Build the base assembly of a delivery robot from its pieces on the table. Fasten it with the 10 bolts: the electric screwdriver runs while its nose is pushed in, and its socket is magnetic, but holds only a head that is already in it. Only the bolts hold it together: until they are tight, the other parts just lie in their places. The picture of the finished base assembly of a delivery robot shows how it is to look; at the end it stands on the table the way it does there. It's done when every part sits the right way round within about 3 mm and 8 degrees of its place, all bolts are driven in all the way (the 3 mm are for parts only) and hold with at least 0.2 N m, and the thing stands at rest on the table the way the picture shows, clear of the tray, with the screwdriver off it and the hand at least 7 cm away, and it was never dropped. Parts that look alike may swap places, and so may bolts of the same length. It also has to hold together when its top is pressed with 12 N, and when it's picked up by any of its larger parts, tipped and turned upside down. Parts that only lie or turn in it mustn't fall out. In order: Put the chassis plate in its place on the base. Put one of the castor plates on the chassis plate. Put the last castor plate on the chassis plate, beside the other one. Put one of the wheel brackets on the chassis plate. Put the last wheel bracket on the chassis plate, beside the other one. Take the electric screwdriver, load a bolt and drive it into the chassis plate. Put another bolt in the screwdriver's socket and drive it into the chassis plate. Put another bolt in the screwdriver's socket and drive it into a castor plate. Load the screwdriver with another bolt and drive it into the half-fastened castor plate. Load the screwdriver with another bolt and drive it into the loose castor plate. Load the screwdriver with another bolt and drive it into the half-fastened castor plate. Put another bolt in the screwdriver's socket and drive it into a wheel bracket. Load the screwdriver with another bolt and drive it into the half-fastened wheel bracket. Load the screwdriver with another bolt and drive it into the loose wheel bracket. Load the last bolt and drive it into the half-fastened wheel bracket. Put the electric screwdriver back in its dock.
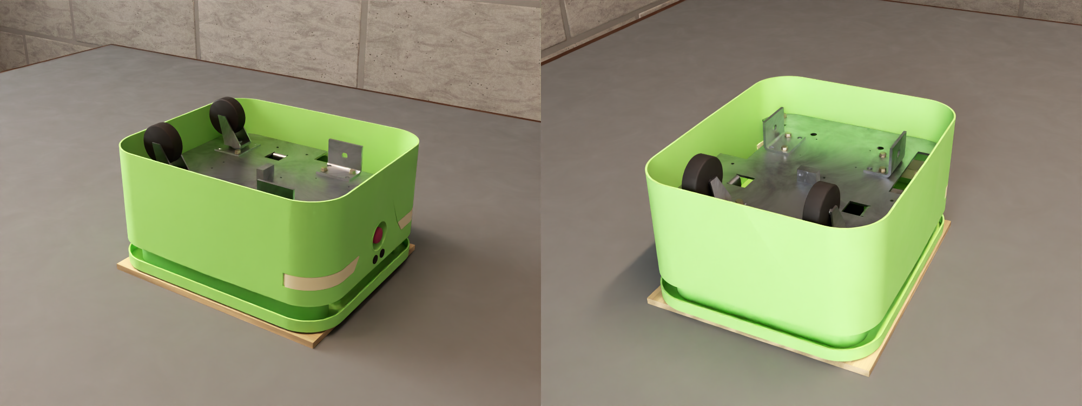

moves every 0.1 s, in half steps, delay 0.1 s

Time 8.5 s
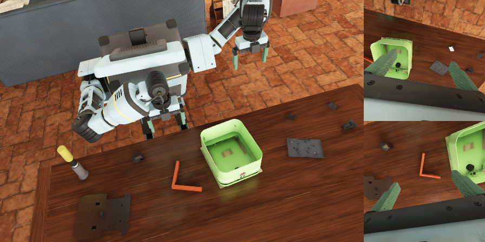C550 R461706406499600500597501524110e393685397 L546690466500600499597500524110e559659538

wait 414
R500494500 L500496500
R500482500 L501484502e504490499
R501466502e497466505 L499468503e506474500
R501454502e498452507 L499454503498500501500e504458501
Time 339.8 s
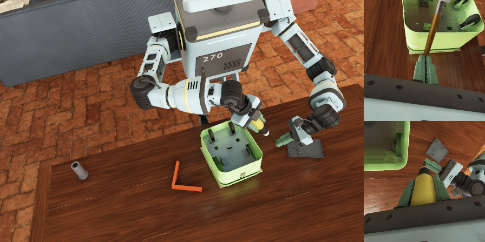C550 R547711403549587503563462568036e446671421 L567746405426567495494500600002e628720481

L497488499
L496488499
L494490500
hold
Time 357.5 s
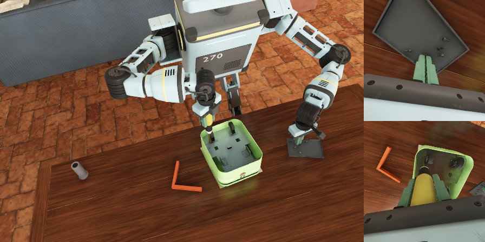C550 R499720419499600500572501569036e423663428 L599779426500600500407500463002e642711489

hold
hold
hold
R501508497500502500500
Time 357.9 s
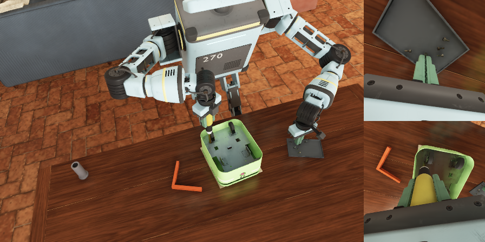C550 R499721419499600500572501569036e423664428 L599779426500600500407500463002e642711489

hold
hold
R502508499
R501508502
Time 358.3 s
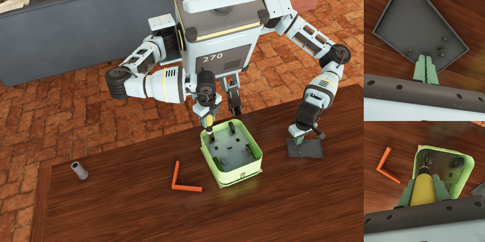C550 R500721419499600500573501568036e424664428 L599779426500600500407500463002e642711489

hold
R498508501
hold
R497508499
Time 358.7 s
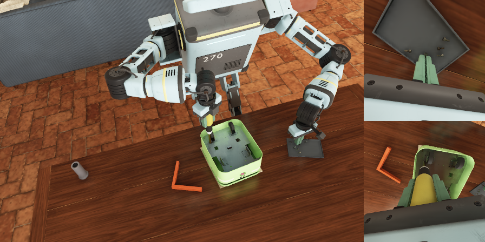C550 R499721419499600499573501568036e423664428 L599779426500600500407500463002e642711489

R497508497500502500500
R499508496
R501508497
hold
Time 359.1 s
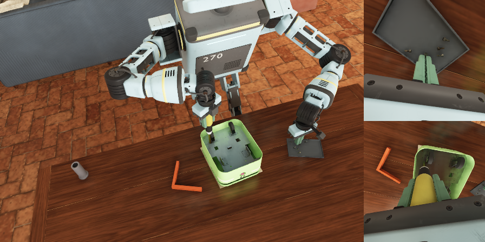C550 R499721419499600500574500568036e423664428 L599779426500600500407500463002e642711489

R502508499
R503508501
R501508502499502498500
R498508501
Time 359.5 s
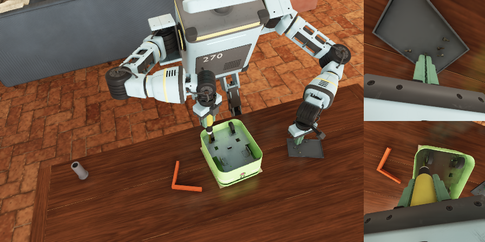C550 R500721419498600499574502567036e424664428 L599779426500600500407500463002e642711489

R496508499
hold
R497508497
R499508498
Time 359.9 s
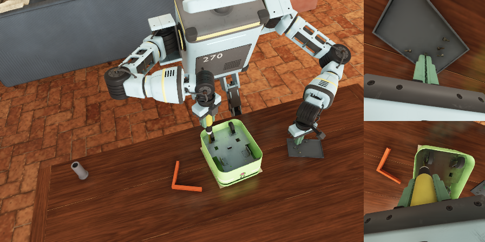C550 R499721419500600500574500567036e423664428 L599779426500600500407500463002e642711489

R502508499
hold
hold
R500508500500502500500
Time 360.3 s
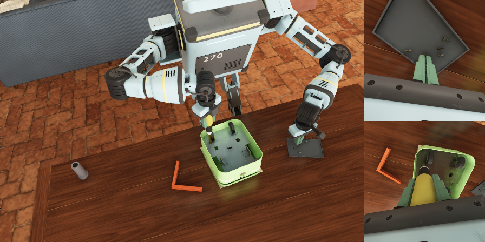C550 R499722419499600500574501567036e423664428 L599779426500600500407500463002e642711489

hold
hold
hold
hold
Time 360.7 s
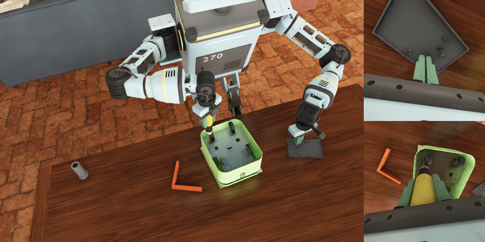C550 R499722419499600500575501566036e423664428 L599779426500600500407500463002e642711489

R500498500 L500500500
hold
hold
hold
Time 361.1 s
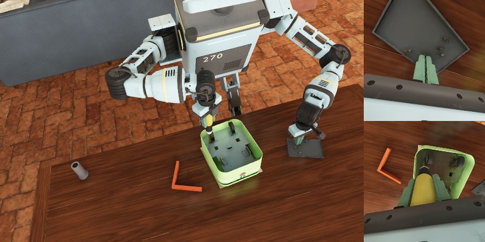C550 R499721419499600500575501566036e423664428 L599779426500600500407500463002e642711489

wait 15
R500500500 L499492498
R500494500 L499476498
R500486500 L495462497501492502500
R500480500 L488458496504472505500
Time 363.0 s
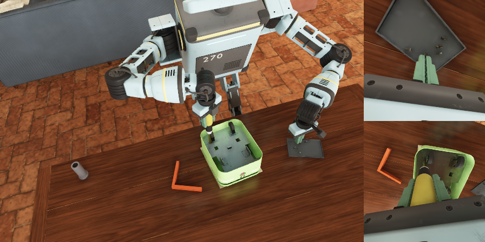C550 R499721419499600500575501566036e423664428 L599775426500600500407500462002e643711489

R500476500 L485460492505456509500
R500476500 L484472490506444511500
R500474500 L482482489508440510500
R500470500 L482486491509438510500
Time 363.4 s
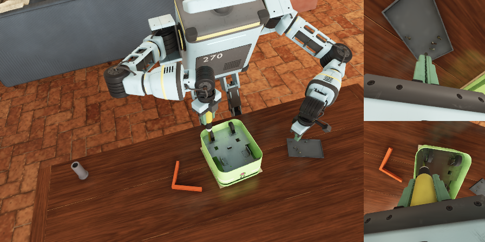C550 R499716419499600500575501566036e423662428 L596767424493600503427497432002e642710487

R500466500 L484488490510438511500
R500464500 L484492490512440511500
R502462499 L485494492514440510500
R503460497 L485492492513438508500
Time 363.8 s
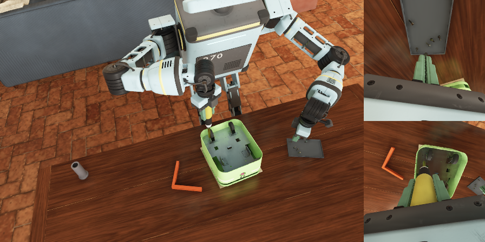C550 R499708419499600500575501566036e423659429 L592765421483598506465499406002e640712486

R510464497499498498500 L485492492515438508500e494502496
R517468494500498494500 L484492490515440508500
R526474489501500491500 L484494490518440509500
R534484487501500491500e517492494 L487494492520440508500
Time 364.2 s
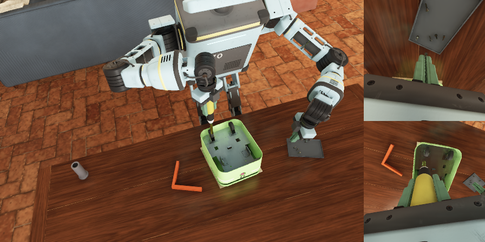C550 R502701418502600500574498567036e425656429 L589763419474596506511510401002e638713485

R537494486499500490500 L487492492520442508500e495508497
R537500486498500488500e515502493 L487492492520442508500
R536508488502498487500 L486498496523442507500
R539498485499498485500 L487484487521442508500
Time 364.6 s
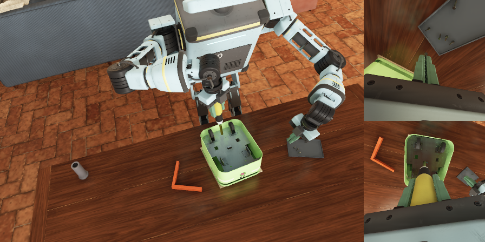C550 R510700415510599500574492567036e429657427 L586762418464593507552526419002e637715485

R537512486501500485500 L485498494526442508500
R537504486501500483500 L487494492525442506500
R537504486499498485500 L487490492527442506500
R537506486499498485500 L485492492528444508500
